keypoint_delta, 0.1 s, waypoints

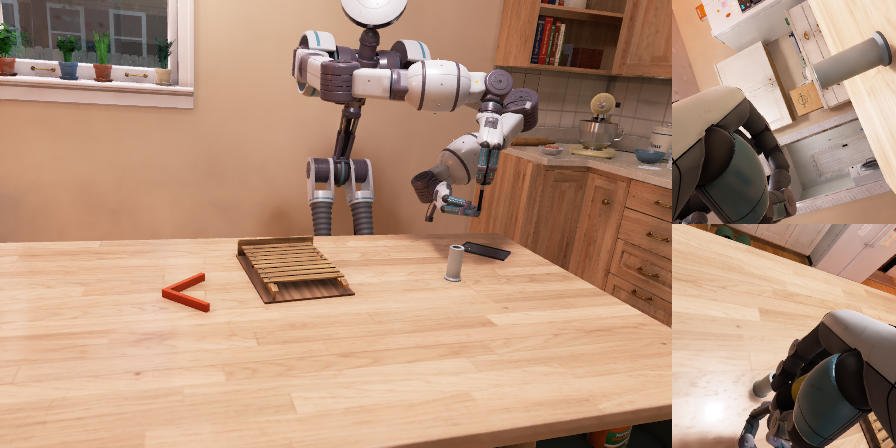R 439 264 1458, 0 99 13, -31 12 -94, 21, tips 22 39 153, 33 79 154, 9 81 154. L 440 372 1454, 83 7 -55, 53 18 83, 0, tips 24 -49 133, 28 -66 136, 8 -56 79. Base. Camera 539, 2 29 96, 100 -8 0

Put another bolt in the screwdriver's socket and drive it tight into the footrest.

R502499503482501485504497510t500522493i499492498m500488495 L500499500503501505498499497t500497498i501503498m500500501 B501499500
